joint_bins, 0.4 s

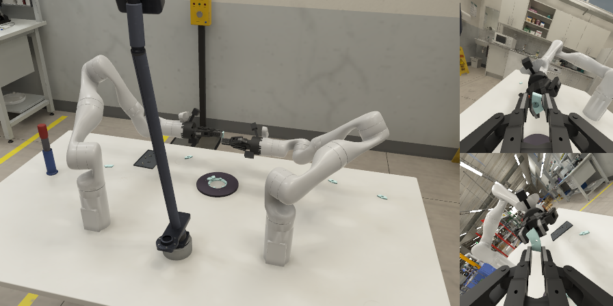R joints -38 81 -54 106 -53 43 106, 488 -49 174, 0 100 0, 71 0 -71, 15. L joints -20 67 -34 105 -78 62 145, 505 0 199, 1 -100 2, -95 0 32, 26. Camera -1001 -411 991, 85 20 -49, 24 -97 2

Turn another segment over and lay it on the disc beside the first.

128 128 128 128 128 128 128 27 128 128 128 128 128 128 128 31
